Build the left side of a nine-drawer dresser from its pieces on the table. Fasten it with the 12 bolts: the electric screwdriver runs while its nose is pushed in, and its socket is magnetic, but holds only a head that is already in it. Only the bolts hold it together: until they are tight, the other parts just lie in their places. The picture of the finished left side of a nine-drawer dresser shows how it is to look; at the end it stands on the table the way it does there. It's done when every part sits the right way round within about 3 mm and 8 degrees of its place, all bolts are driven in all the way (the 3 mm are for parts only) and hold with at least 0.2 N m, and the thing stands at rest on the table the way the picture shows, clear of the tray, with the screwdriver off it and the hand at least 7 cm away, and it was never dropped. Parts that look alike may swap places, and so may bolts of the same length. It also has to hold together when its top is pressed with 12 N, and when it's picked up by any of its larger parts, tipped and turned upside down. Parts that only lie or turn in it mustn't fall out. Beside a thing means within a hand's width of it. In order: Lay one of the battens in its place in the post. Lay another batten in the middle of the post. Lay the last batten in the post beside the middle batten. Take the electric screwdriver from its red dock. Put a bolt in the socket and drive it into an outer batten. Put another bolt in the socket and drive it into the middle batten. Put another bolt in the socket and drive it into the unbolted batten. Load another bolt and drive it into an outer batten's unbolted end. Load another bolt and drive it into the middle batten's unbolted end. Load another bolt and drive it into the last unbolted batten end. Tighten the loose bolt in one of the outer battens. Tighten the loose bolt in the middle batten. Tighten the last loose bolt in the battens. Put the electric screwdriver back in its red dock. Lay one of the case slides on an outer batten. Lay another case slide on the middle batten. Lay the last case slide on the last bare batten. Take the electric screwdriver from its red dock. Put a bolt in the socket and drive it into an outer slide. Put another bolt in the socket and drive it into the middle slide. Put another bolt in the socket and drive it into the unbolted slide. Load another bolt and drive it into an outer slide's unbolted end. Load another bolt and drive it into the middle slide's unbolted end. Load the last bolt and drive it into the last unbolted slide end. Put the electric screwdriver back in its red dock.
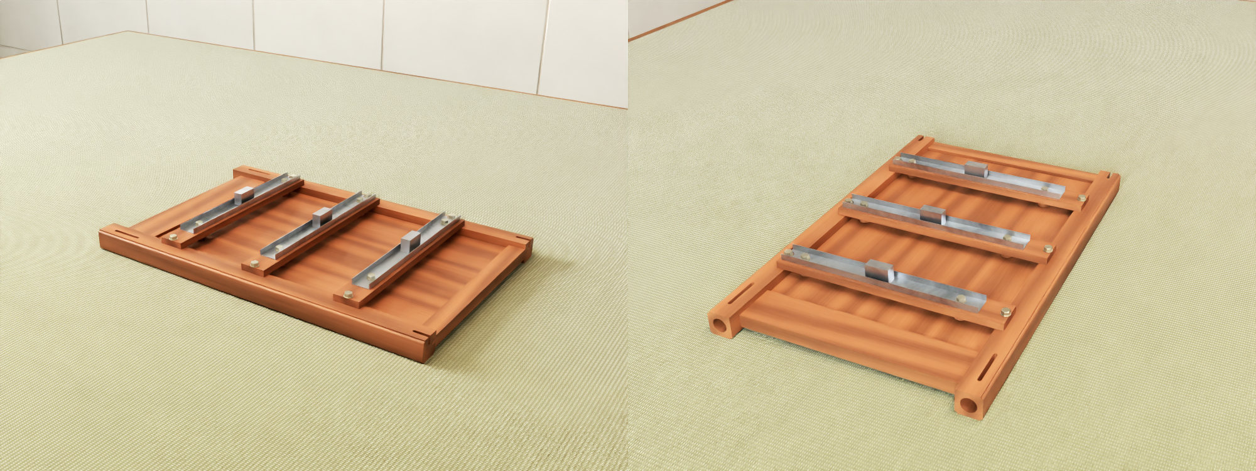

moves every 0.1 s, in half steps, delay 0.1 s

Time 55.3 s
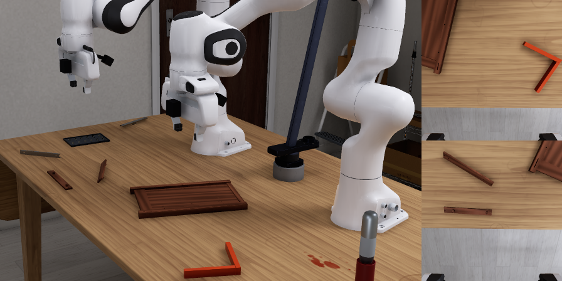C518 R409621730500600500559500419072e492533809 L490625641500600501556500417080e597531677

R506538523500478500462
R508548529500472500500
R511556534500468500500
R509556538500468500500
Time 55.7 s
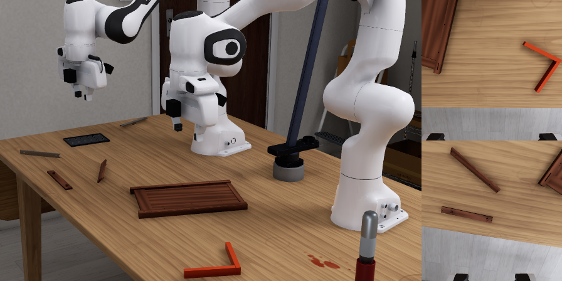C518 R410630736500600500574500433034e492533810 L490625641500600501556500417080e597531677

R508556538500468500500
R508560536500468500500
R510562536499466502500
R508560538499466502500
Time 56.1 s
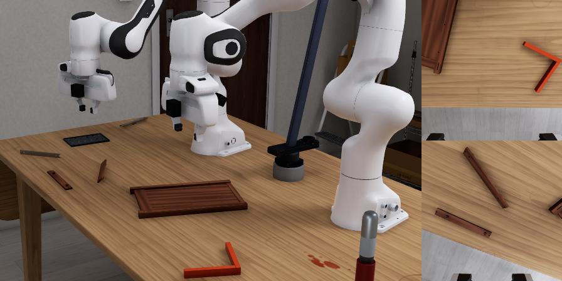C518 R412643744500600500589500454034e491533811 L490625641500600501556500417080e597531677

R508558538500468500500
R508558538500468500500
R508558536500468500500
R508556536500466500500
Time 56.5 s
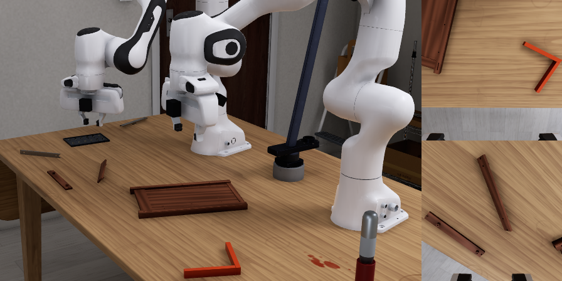C518 R414656752500600500597500477034e488534809 L490625641500600501556500417080e597531677

R511554534500468500500
R511554534500470500500
R510552530500472500500
R508544523500476500500
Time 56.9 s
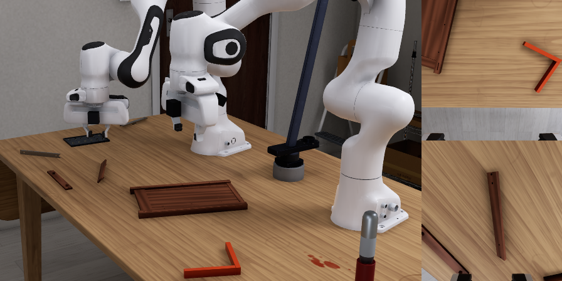C518 R416667759500600500600500501034e483535807 L490625641500600501556500417080e597531677

R506530516500484500500
R503520511500490500500
R502512507
R501506502500498500500
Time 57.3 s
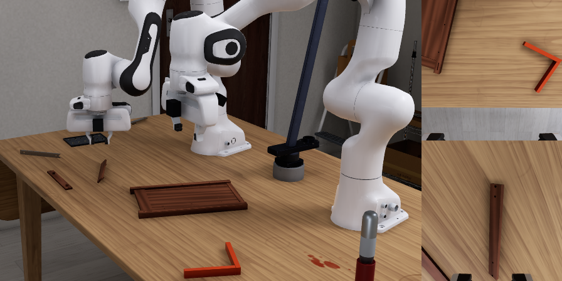C518 R417672762501600500599499510034e481536806 L490625641500600501556500417080e597531677

hold
hold
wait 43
R501502498504500501500
R500506494508500502496
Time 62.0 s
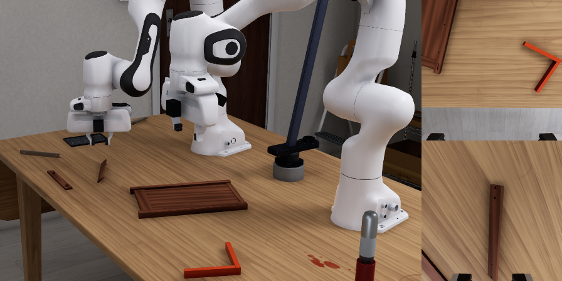C518 R417673762500600501599500511034e480537806 L490625641500600501556500417080e597531677

R502510486512500502500
R503516482519502499500
R504520478527502502500
R503522476532500503500
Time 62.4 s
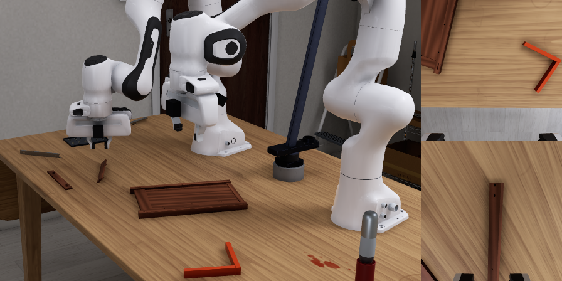C518 R417676758499599514600499509030e477539801 L490625641500600501556500417080e597531677

R502522471535500502500
R505524470535500502500
R505524470534502504500
R505522468534502504500
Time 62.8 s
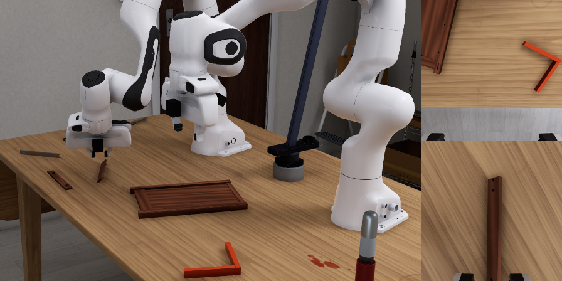C518 R418681752498592539600499508030e474545789 L490625641500600500556500417080e597531677

R505522468536500505500
R505524468536500505500
R505526470532500503500
R504528474529500502500
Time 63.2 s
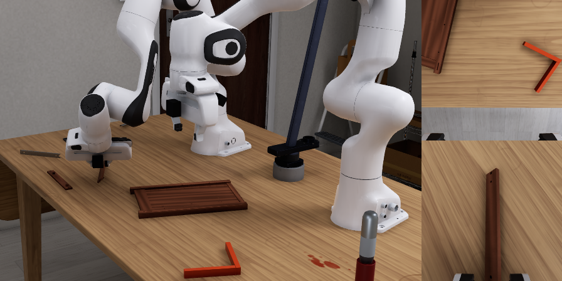C518 R419686746496579561600500507030e471555776 L490625641500600500556500417080e597531677

R504528480522500502500
R502530486515500500500
R500526492508500500500
R501520498
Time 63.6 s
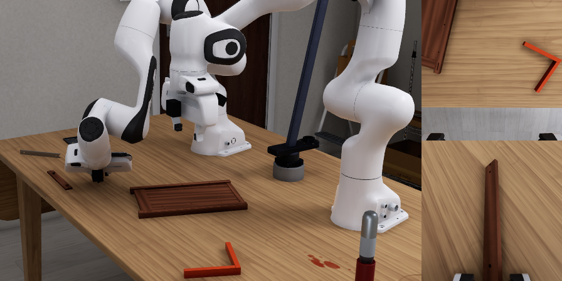C518 R419692743496571570600499507030e469564768 L490625641500600501556500417080e597531677

R500512500
hold
hold
R500500500500500500470
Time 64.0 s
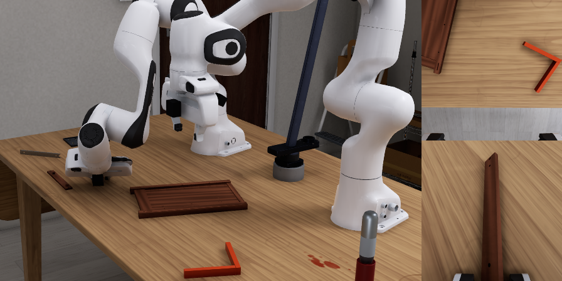C518 R419693742495571570600500507030e469565768 L490625641500600501556500417080e597531677

hold
hold
hold
hold
hold
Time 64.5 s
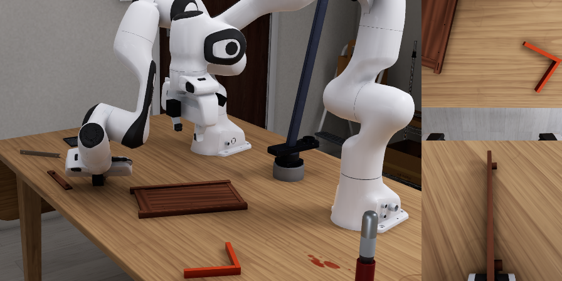C518 R419693742495571570600500507005e469565768 L490625641500600501556500417080e597531677

hold
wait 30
R500498500 L499500502501496502500
R500494500 L499502504505490504460
R501482498500498500500 L497502510510482507460
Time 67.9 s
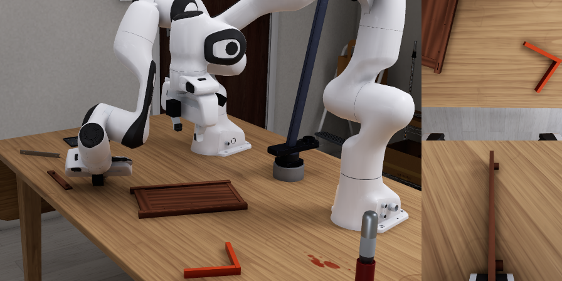C518 R419693743495571570600500507005e469564768 L490625641499600501558502418080e597531677

R502470499500496500500 L496504513513474512460
R507458492496490501500 L492506519518466516460
R512452489493482502500 L494508521524458518471
R517448478488472505500 L491508522528454519500
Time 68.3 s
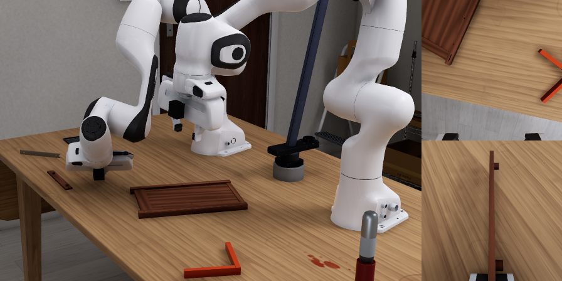C518 R420686741491572569599500513005e473558772 L489627644489599512573516434042e599531678

R523450473486462506500 L491508522532454518500
R531458467485452508500 L491510522535454517500
R536466465485446508500 L491508522535456515500
R538474463486442511500 L491508524536458511500
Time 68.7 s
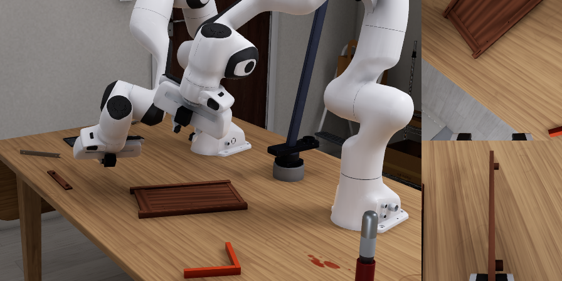C518 R426676735468578554590508542005e482547780 L487628649469591527587538470034e600531678

R536480465488442513500 L493508525539458510500
R538486465489444516500 L493508523543460509500
R536486463490444518500 L492508521546462507500
R537484461494444521500 L490508520546464506500
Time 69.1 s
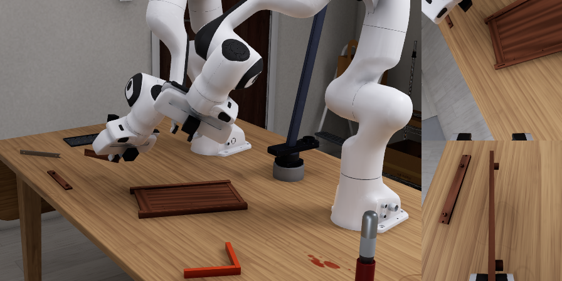C518 R434672728441576528563521575005e489542785 L485630654453578541587547511034e600531677

R537482461498444522500 L491506524547466504500
R539478460499446525500 L491506522549468502500
R539474460498448529500 L491504522552470501500
R539472461499448531500 L491504522552474499500
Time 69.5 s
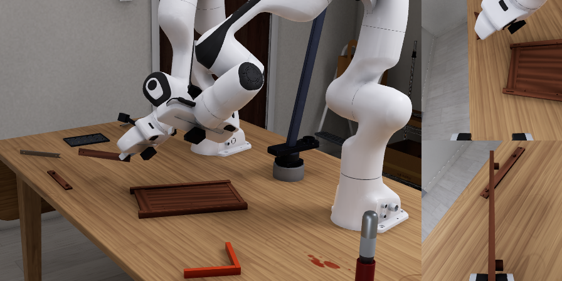C518 R442668719423564497523531592005e494540787 L483631659439560551579538549034e598531675

R538472463500450534500 L491504522554476500500
R539470461501452538500 L493502523556480500500
R542470463503454540500 L493502523557482498500
R542468463501458544500 L494500521557484496500
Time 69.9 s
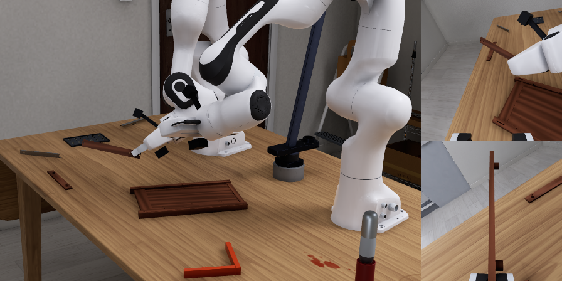C518 R450662711416543467479531593005e498539788 L481632664429538560568512573034e594532671

R540470464501460546500 L495502524557488496500
R541472462501462546500 L496504522557490496500
R542474463500464548500 L496508522559492497500
R542474463498466549500 L492510521557496496500
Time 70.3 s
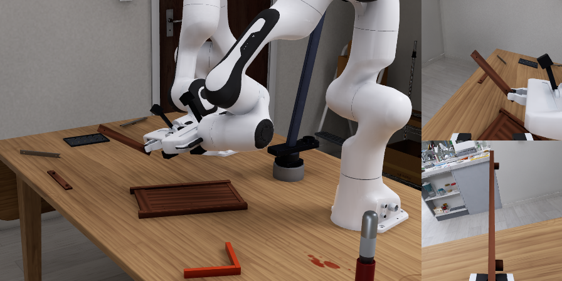C518 R459655703420516442445517582005e502540784 L480633668424514563560477577034e587533666

R539474466497468551500 L489512522553500497500
R536476471497474545500 L484510526544500499500
R528480475497480537500 L479508529536500498500
R518488482496488526500 L475502528523502499500
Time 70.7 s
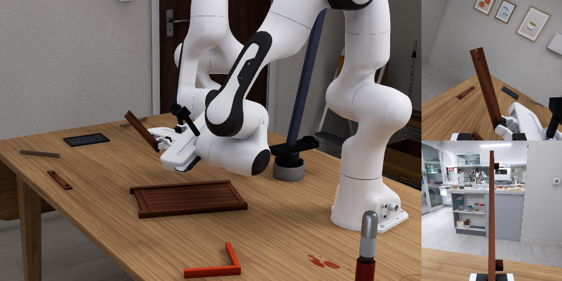C518 R468650696434490426426495567005e504544778 L477635674423493563557450564034e577537660

R512492489497492518500 L476498524513502500500
L482496520
R500498500499500504500 L488498513502500501500
L493500504
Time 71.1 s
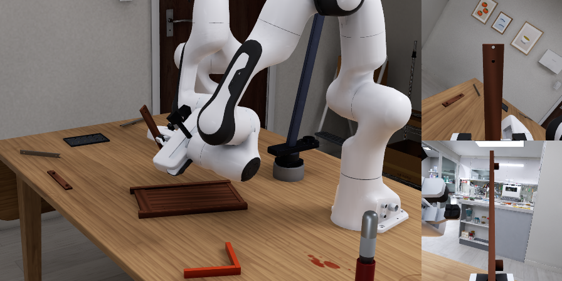C518 R470648694439482423423488563005e505545776 L472634678423487563558444559034e573539659

R500500500500500500500 L498500501
hold
hold
hold
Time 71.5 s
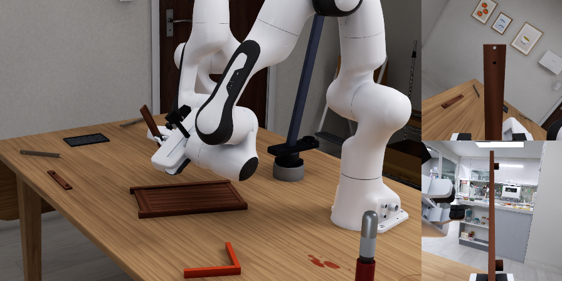C518 R470648694439482423424488563005e505545776 L472634679423487563558444559034e573539659

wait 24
L498500501
L494498507
L488498513
L482496520
L478496525
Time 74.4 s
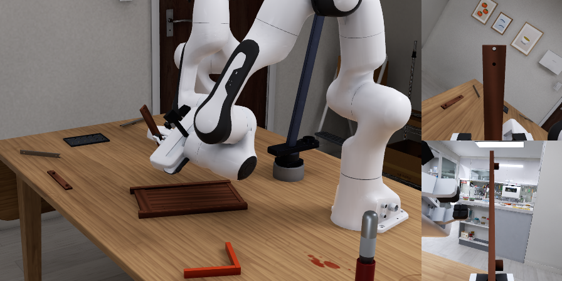C518 R470648694439482423424488563005e505545776 L470634680423487563558444559034e572539660

L476494526498498501500
L479494521
L483496514
L489500507
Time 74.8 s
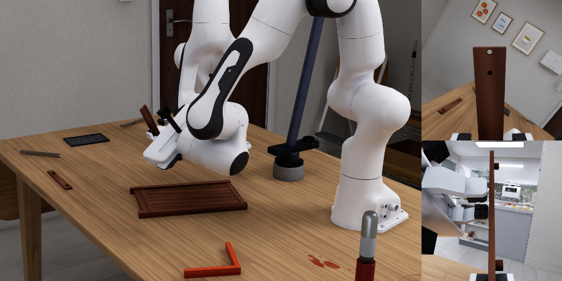C518 R470648694439482423424488563005e505545776 L465633685423487562558445560034e571540661

hold
L499500502
L500500500500500500466
hold
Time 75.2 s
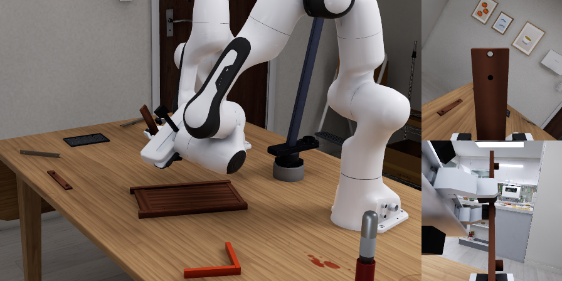C518 R470648694439482423424488563005e505545776 L464633686423487563558445560034e570540661

hold
L500500500
hold
hold
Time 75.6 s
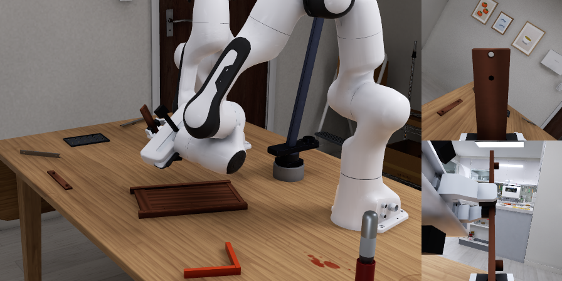C518 R470648694439482423424488563005e505545776 L464633686423487562558445560021e570540661

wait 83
R500500500500500500514
hold
hold
hold
hold
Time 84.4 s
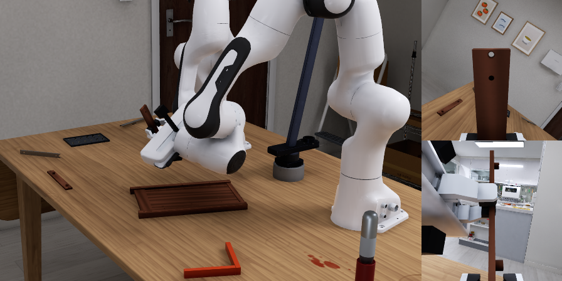C518 R470648694439482423424488563019e505545776 L464633686423487563558445560021e570540661

hold
R501502502
R507502511
R515504519
R519502527499498496500 L500502500498500499500
R519496533497498491515 L499504502496500499500
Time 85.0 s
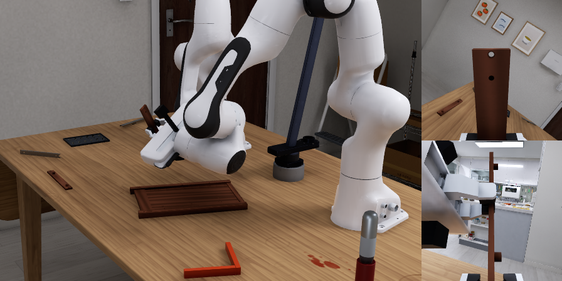C518 R473649698439483422423489563019e506545777 L464633686423488563558445560021e570540661

R512482535491498481500 L501508504490500497500
R503470532488498469500 L500514506483500495500
R486456525485498458500 L500518508477500493500
R471444519482496449500 L499522510471500491500
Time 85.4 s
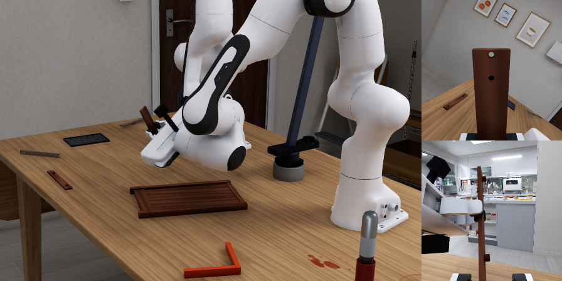C518 R473643704438489423422511561034e506537790 L464636687423497563556450566021e571539663

R463436512481496444500 L500526513467502492500
R462432508480498442500 L502528513465502492500
R460434509480502442500 L502528513466502490500
R459434511482502442500 L500528513466502490500
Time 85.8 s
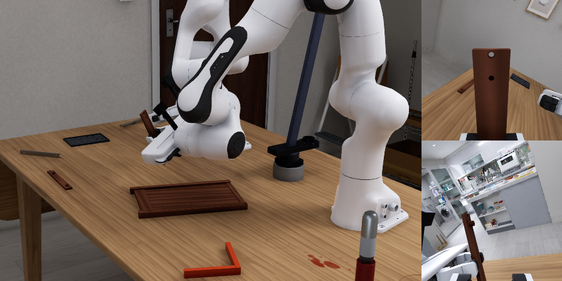C518 R466629707437504422434551555034e504531815 L465642690424517563555465576021e573538666

R461434511482504442500e494498596 L500528513466504490500
R463434512479506444500 L500528513466506490500
R463438512479510444500 L500528513466508488500
R463442512482512442500 L502530513466508488500
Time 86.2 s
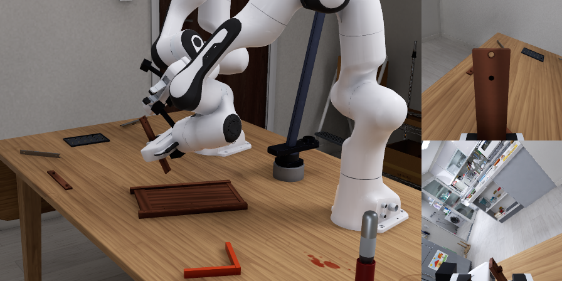C518 R458616710438518424465581547034e504531833 L465648692429539559556480580021e572538669

R463448512481514444500 L502528515467508490500
R462456514481516444500 L500528513468510488500
R462466514481516444500 L500528513468512488500
R463474512481518446500 L502528513468512488500
